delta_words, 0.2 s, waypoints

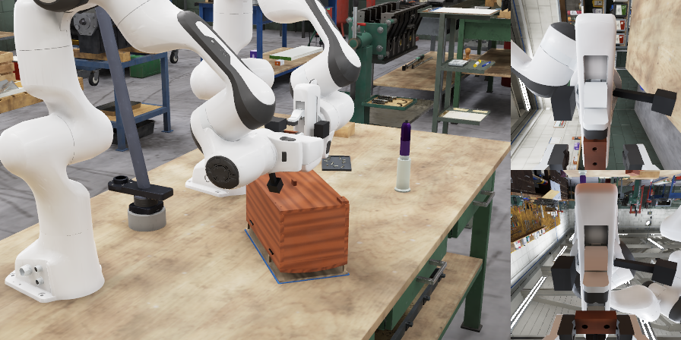R 70 437 1547, 48 0 88, -88 0 48, 31. L 80 437 1564, -48 0 -88, 0 100 0, 43. Camera 757, 0 32 95, 100 1 0

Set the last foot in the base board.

R close 31 L right 0 close 40
